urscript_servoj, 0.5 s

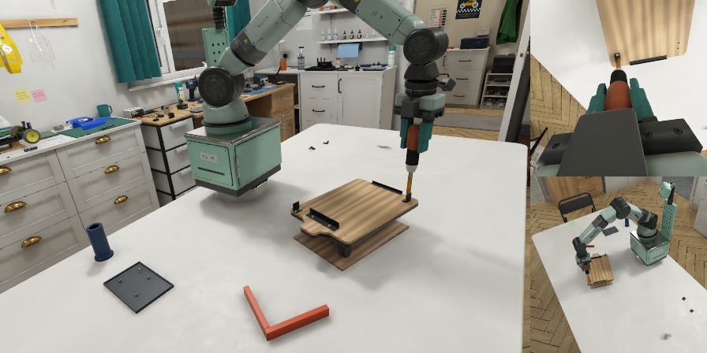R joints -21 44 -22 85 19 55 101, 551 36 238, 0 0 -100, -95 30 0, 34. Camera 717 -763 517, -57 71 -41, 80 59 -8
servoj([-0.3598, 0.7704, -0.3837, 1.4754, 0.3264, 0.9625, 1.7642])
rq_move(162)

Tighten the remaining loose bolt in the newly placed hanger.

servoj([-0.3546, 0.7337, -0.3915, 1.5056, 0.3178, 0.9691, 1.7502])
rq_move(189)
